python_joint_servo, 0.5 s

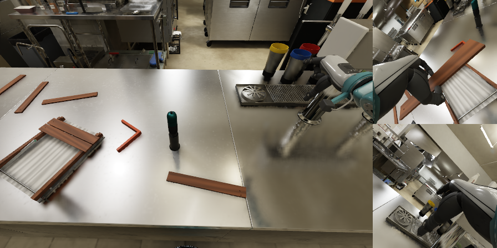R joints 26 62 -9 117 26 -45 41, 587 -380 316, 64 0 -77, 77 0 64, 72, tips 15 -12 123, 15 105 124, 6 44 75. L joints 34 68 17 68 81 -97 -48, 433 607 281, 1 0 -100, -89 46 -1, 20, tips 16 -22 107, 17 -70 108, 6 -45 63. Torso joints 298. Base. Head 0 48. Camera 150 0 592, 67 0 -74, 0 -100 0
right.servo_j([0.458, 1.079, -0.163, 2.044, 0.459, -0.793, 0.724])
right.gripper.move(0.072)
right.move_thumb(0.015, -0.012, 0.123)
right.move_index(0.015, 0.105, 0.124)
right.move_middle(0.006, 0.044, 0.075)
left.servo_j([0.599, 1.178, 0.295, 1.195, 1.408, -1.685, -0.840])
left.gripper.move(0.020)
left.move_thumb(0.016, -0.022, 0.107)
left.move_index(0.017, -0.070, 0.108)
left.move_middle(0.006, -0.045, 0.063)
torso.move(0.298)
base.move(0.000, 0.000, 0.000)
head.move(-0.001, 0.839)

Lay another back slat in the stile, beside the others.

right.move_thumb(0.015, -0.012, 0.124)
right.move_index(0.015, 0.106, 0.124)
right.move_middle(0.006, 0.044, 0.074)
left.servo_j([0.482, 1.023, 0.332, 1.231, 1.348, -1.515, -0.861])
left.gripper.move(0.005)
left.move_thumb(0.017, -0.031, 0.103)
left.move_index(0.019, -0.060, 0.104)
left.move_middle(0.006, -0.044, 0.063)
